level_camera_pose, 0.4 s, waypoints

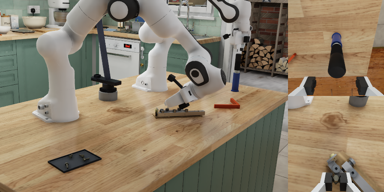R 127 455 1550, -76 53 39, 46 0 89, 11. L 572 280 2114, -1 100 0, 65 0 76, 62. Camera 1295, 1 27 96, 100 -3 0
R532614638424553539546500589011 L643570778499600500565500576062

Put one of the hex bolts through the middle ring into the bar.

R526615640425552540546497589000 L643570779
